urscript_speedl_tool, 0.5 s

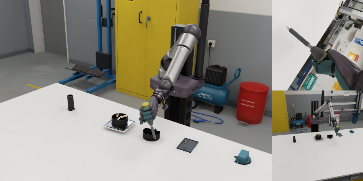R 11 692 1307, -91 35 -22, 31 20 -93, 0, tips 36 63 104, 20 35 73, 5 33 73, -9 28 69, -20 28 68. Base. Camera 880, 1 38 92, 100 -1 0

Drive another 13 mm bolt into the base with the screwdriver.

speedl(in_tool([-0.023, -0.219, 0.056, 0.53, -0.07, 0.26]), a=5)
rq_move(255)
set_thumb([0.000, 0.000, 0.000])
set_index([0.000, 0.000, 0.000])
set_middle([0.000, 0.000, 0.000])
set_ring([0.000, 0.000, 0.000])
set_little([0.000, 0.000, 0.000])
set_base([0.000, 0.000, 0.000])
